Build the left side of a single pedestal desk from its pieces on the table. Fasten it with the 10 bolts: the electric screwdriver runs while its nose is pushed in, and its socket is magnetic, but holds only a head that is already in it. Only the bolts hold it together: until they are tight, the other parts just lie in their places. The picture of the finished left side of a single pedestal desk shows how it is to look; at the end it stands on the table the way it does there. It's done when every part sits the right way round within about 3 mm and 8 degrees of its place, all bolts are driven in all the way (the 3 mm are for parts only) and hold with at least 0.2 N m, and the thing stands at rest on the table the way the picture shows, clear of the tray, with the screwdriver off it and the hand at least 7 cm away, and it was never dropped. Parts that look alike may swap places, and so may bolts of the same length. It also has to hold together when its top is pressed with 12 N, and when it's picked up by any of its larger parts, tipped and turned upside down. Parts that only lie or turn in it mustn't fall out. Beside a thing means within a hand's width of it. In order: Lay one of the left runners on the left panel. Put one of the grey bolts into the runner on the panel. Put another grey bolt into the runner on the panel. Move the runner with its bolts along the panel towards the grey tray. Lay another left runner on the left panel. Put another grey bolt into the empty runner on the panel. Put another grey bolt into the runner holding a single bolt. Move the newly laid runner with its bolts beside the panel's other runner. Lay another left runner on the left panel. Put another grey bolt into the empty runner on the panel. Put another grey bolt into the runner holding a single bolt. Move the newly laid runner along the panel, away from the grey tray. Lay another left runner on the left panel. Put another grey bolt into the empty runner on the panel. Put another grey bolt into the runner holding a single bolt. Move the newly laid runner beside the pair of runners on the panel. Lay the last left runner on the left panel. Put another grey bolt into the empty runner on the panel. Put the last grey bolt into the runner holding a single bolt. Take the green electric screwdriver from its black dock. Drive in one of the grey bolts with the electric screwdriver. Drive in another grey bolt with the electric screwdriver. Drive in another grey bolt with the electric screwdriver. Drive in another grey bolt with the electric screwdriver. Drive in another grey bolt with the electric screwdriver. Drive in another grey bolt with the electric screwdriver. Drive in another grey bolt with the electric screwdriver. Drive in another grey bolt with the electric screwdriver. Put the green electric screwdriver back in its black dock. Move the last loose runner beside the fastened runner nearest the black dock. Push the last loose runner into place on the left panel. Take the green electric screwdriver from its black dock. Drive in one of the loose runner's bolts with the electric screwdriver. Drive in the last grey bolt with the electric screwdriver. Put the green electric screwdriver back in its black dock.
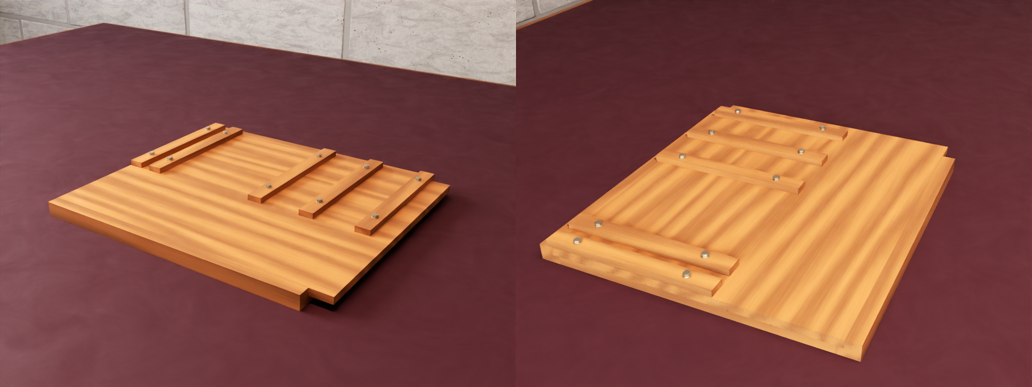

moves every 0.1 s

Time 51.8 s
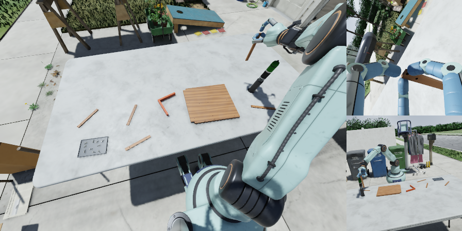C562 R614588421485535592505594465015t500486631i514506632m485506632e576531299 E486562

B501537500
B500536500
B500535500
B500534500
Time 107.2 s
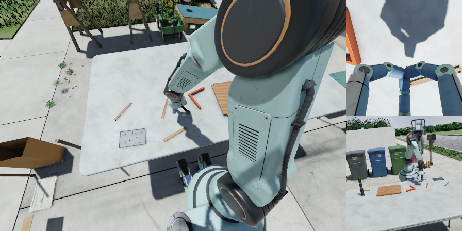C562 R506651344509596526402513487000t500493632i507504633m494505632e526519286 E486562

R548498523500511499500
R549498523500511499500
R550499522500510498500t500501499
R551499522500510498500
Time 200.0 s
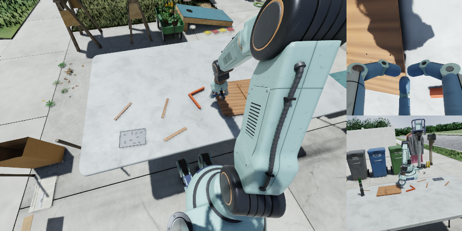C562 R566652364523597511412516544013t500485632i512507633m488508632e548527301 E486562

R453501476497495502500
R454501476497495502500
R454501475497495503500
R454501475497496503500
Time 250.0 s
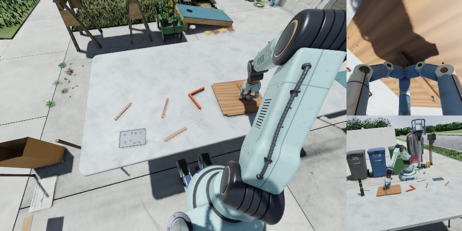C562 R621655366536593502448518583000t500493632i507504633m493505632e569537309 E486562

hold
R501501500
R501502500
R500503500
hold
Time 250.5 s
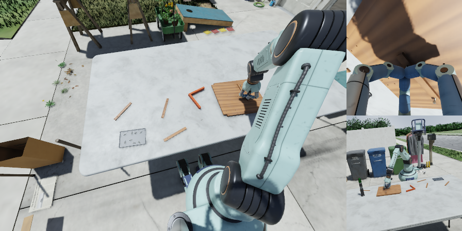C562 R621656366536593502448518583000t500493632i507504632m493505632e569538309 E486562

hold
hold
hold
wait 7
R500499500
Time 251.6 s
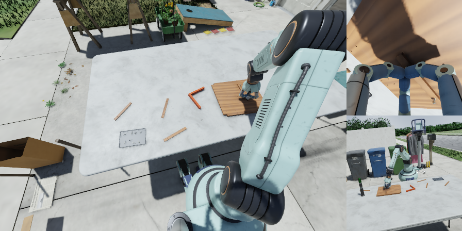C562 R621656366536593502448518583000t500493632i507504632m493505632e569538309 E486562

R500497500
hold
R500499499
hold
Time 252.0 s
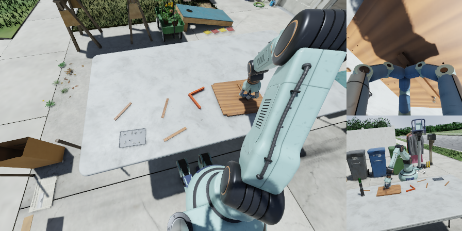C562 R621655366536593502448518583000t500493632i507504633m493505632e569537309 E486562

hold
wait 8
R500501500
R500502500
R500502500
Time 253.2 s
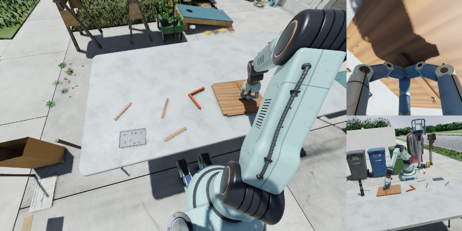C562 R621656366536593502448518583000t500493632i507504633m493505632e569537309 E486562

R500502500
hold
hold
hold
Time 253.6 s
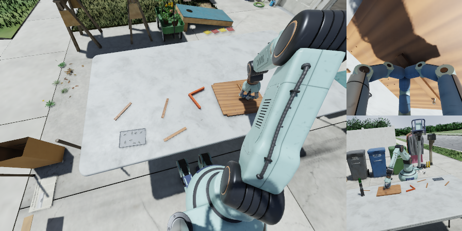C562 R621656366536593502448518583000t500493632i507504632m493505632e569538309 E486562

hold
hold
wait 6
R500501500
hold
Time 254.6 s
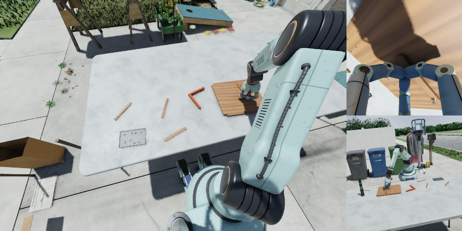C562 R621656366536593502448518583000t500493632i507504633m493505632e569538309 E486562

hold
hold
hold
hold
hold
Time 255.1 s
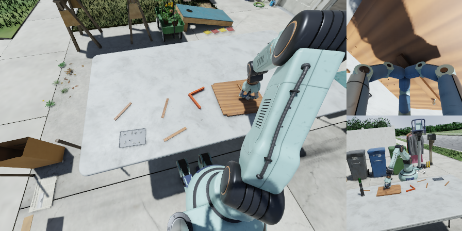C562 R621656366536593502448518583000t500493632i507504633m493505632e569538309 E486562

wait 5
R500501500
Rt500501500i495497495
R500501500i498499498m501500500
R500501500t500499500i501500500m499500500
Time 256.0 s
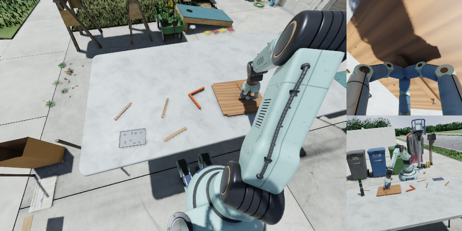C562 R621657366536593502448518583000t500493632i507504633m493505632e569538309 E486562

Rt500497500i502501500m498501500
Rt500495500i504502500m496502500
hold
Rt500497500
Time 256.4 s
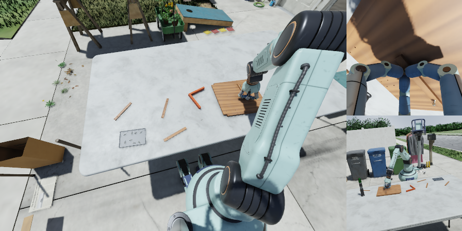C562 R621657366536593502448518583007t500489632i510506633m490506632e570538309 E486562

Rt500498501
Rt500498501i502501500m498501501
R500498500
R500495500t500499500
R500490500m499500500
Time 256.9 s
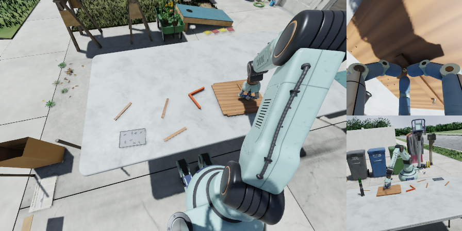C562 R621656366536593502448518583012t500486633i512507633m488508633e569537309 E486562

R500484499
R500487499
R500494500
hold
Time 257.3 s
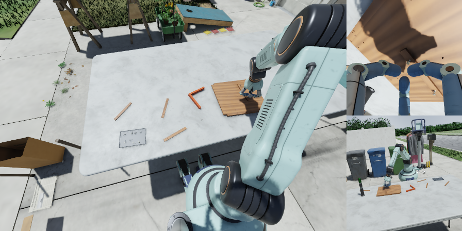C562 R621651366536593502448518583013t500486633i512507633m487507633e568535307 E486562

hold
hold
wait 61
Rt500499500i501500500
R500499500501503501500
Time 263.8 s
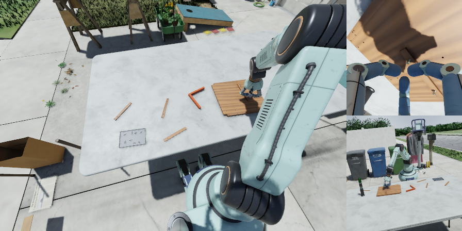C562 R621651366536593502448518584013t500485633i513507633m487507633e568535307 E486562

R500499501502506502500t500498500i502501500m498501500
R500498503504512503500
R500498505506519504500t500498500i502501500m498501500
R500499506508526505500t500498500i502501500m498501500
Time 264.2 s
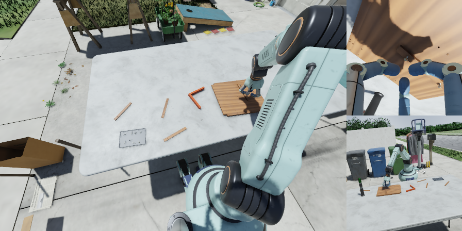C562 R621650367531595502468509594017t500483633i515508633m486508633e569535307 E486562

R500500508510531507500t500498500m498501500
R500500509510535508500t500497500i503502500m497501500
R500501509509536508500t500498500i502501500m498501500
R500501508508536507500t500496500i503502500m497502500
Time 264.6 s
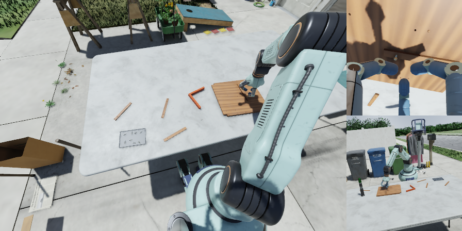C562 R621651371521598501521494598023t500480633i517510633m483510633e572538309 E486562

R500500508507535507500t500498500m498501500
R499501508506536508500t500496500i503502500m497502500
R500501509505536508500t500498500i502501500m498501500
R500501509504536507500t500496500i504502500m496502500
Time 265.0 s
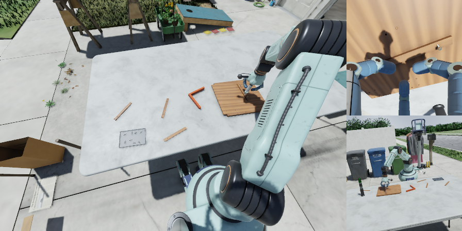C562 R620651375511599500570492571030t500476633i520512633m480511633e576542311 E486562

R500501508503536507500t500499500i502501500m498501500
R500500507502534506500t500496500i504502500m496502500
R500501506502529505500
R500501505501521504500
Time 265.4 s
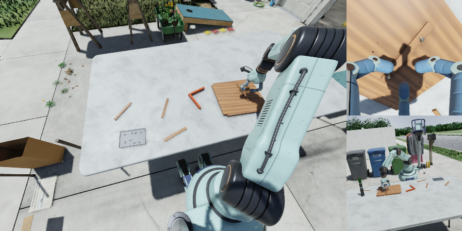C562 R620651378503600500595497530039t500473633i524514633m476513633e579546312 E486562

R500500503500514503500
R500500502500507502500
hold
hold
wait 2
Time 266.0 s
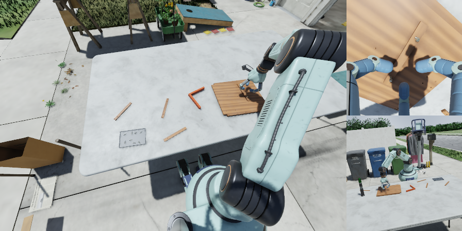C562 R620651378500600500598500521040t500472633i524514633m476514633e580548313 E486562

hold
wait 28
R500503500
R500512500500501500500
R500519500
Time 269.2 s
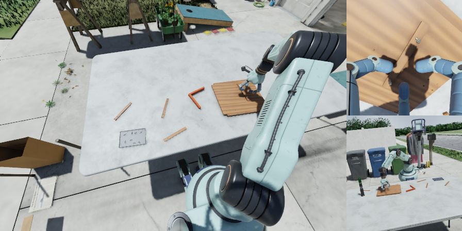C562 R620655378500600500598500520040t500472633i524514633m476514633e580549314 E486562

R500521500
R500517500
R499511500
R499505501
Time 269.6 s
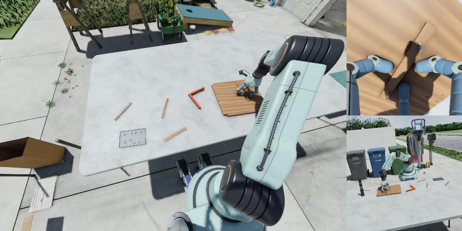C562 R620661378500600500598500520040t500472632i524514632m476514632e581552315 E486562

hold
R500503500
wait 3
Rm501501501
hold
Rt500500501
Ri501500501
Rt500505501i497498501m504498501
Ri496498501
Rt500509500i492495500m508496500
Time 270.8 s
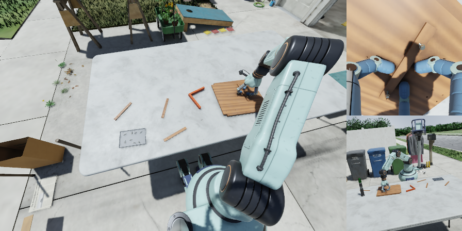C562 R620661379500600500598500520034t500476633i522513632m479513632e581552316 E486562

Rt500510500i490494500m509495500
R500502500t500499499i498499499m502499499
R500502500t500498499i499499498m501499498
Rt500501499i498498498m503498498
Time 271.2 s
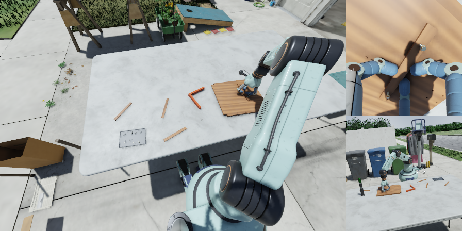C562 R620661378500600500598500520022t500480631i516510631m484510631e581552316 E486562

hold
Rm502498500
R500500500
Ri498499500m501498500
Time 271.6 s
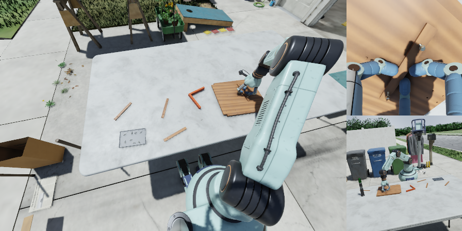C562 R620661378500600500598500520019t500481631i515509631m486509631e581552316 E486562

hold
hold
R500500501t500502499i499498499m502498499
hold
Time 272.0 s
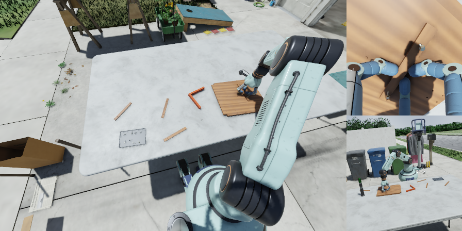C562 R620661378500600500598500520018t500481632i514509631m487509631e581552316 E486562

R500500500i499498499
hold
hold
hold
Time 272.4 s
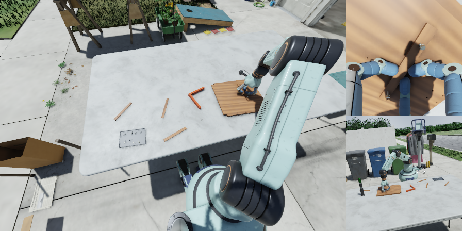C562 R620661378500600500598500520018t500481632i513509631m487509631e581552315 E486562

hold
hold
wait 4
R500499500
R500498500
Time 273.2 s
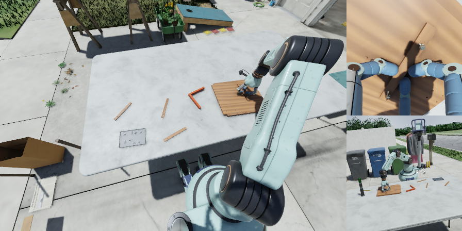C562 R620661378500600500598500520017t500481632i513509631m487509631e581552315 E486562

R500498500m500498500
R500498500t500503500
R500498500
R500497500t500503499
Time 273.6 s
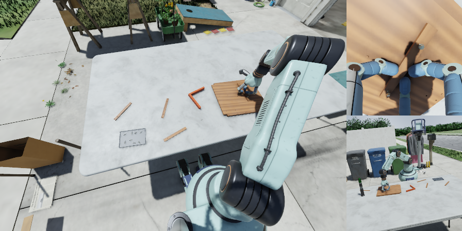C562 R620660378500600500598500520017t500481632i513509631m487509632e581552315 E486562

R500496500m501498499
R500494500
R500492500
R500489500
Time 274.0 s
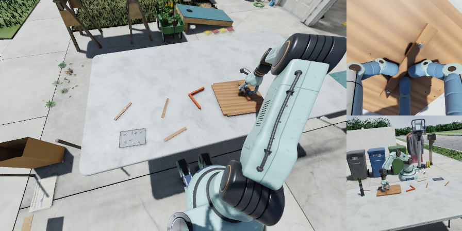C562 R620657378500600500598500520017t500481632i513509631m488509632e581550314 E486562

R500488500
R500490500
R500494500
hold
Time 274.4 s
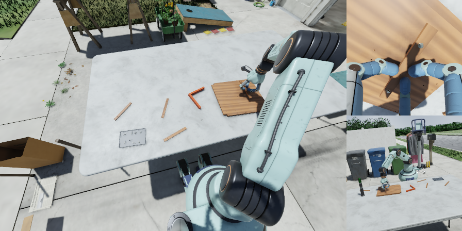C562 R620653378500600500598500520017t500481632i513509631m488509632e580548313 E486562

hold
hold
hold
hold
hold
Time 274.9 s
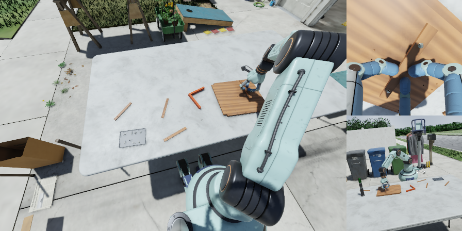C562 R620653378500600500598500520017t500481632i513509631m488509632e580548313 E486562

hold
hold
Ri499498499
hold
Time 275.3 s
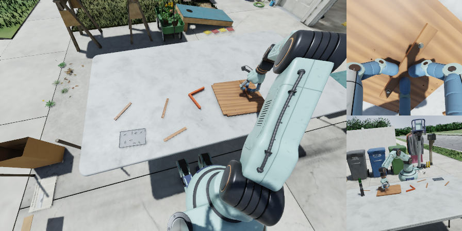C562 R620653378500600500598500520017t500481632i513509631m488509632e580548313 E486562

hold
hold
hold
hold
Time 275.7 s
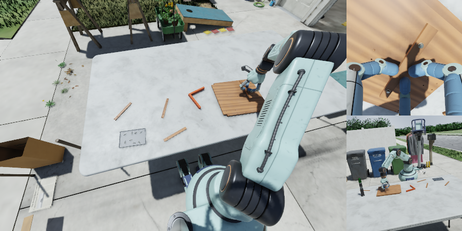C562 R620653378500600500598500520017t500481632i513509631m488509632e580548313 E486562

hold
hold
hold
hold
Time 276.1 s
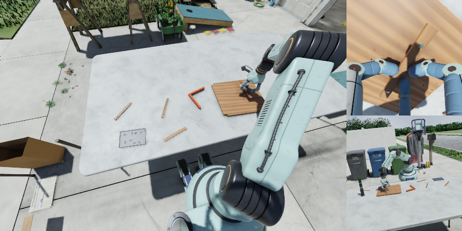C562 R620653378500600500598500520017t500481632i513509631m488509632e580548313 E486562

hold
hold
hold
hold
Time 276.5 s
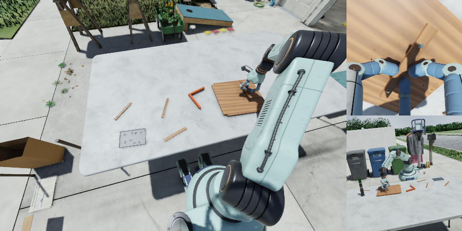C562 R620653378500600500598500520017t500481632i513509631m488509632e580548313 E486562

hold
hold
hold
hold
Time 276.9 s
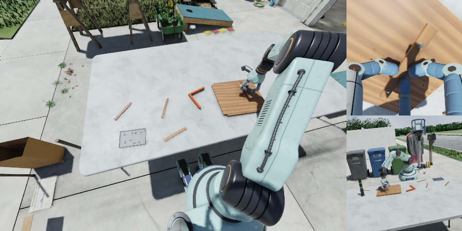C562 R620653378500600500598500520017t500481632i513509631m488509632e580548313 E486562

hold
hold
Rt500502499
hold
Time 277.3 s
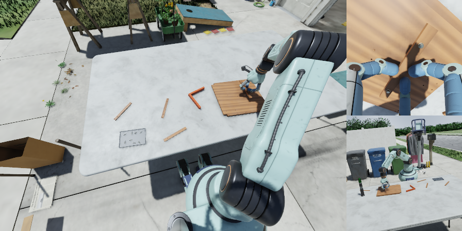C562 R620653378500600500598500520017t500481632i513509631m488509632e580548313 E486562

hold
hold
hold
hold
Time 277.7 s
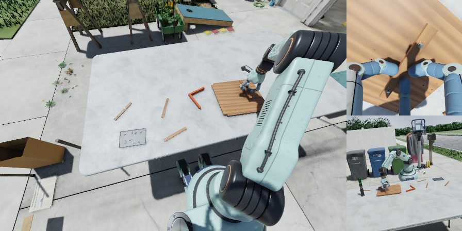C562 R620653378500600500598500520017t500481632i513509631m488509632e580548313 E486562

hold
hold
R500500499
R498500498
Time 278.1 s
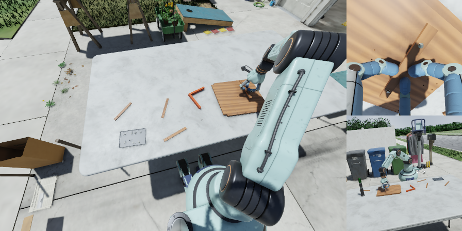C562 R620653378500600500598500520017t500481632i513509631m488509632e580548313 E486562

R496500497
R492500495
R489500492500500499500
R486500490500501499500
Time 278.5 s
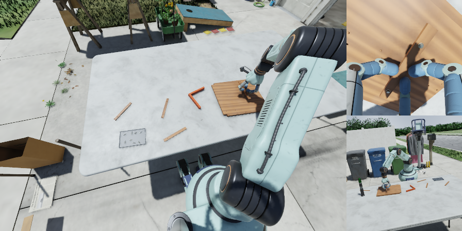C562 R616653376501600500598499520017t500481632i513509631m488509632e578545312 E486562

R484500488500501499500
R482499487500501498500
R480499486
R480500485500501499500
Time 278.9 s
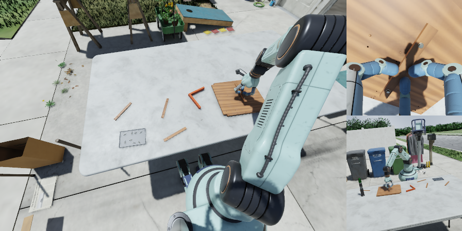C562 R609653370503600501598497519017t500481632i513509631m488509632e572539309 E486562

R481501485499501499500
R480500486499501498500
R480500486
R480500485500500499500
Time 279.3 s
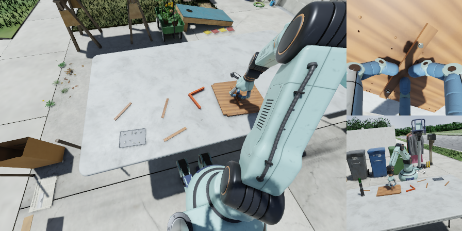C562 R600653364506600500598494518017t500481632i513509631m488509632e567533306 E486562

R480500486500501499500
R480500486500501499500
R480501486499501499500
R482502487499501499500
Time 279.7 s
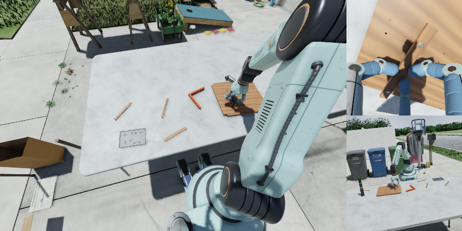C562 R591653358508600500598492516017t500481632i513509631m488509632e562529302 E486562

R484503489500500499500
R487504490500500499500
R490506492
R493506495
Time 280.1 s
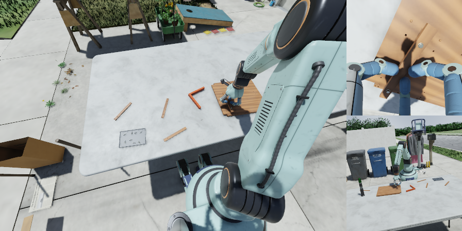C562 R585655353509600500598491516017t500481632i513509631m488509632e559527301 E486562

R497506497500500499500
R499505498
R499504500
hold
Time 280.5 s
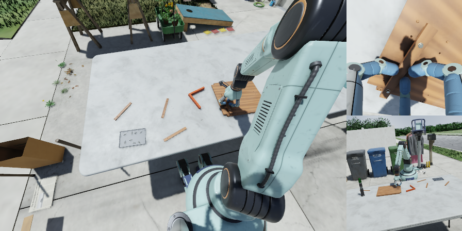C562 R584657352510599500598490516017t500481632i513509631m488509632e558527301 E486562

hold
hold
hold
hold
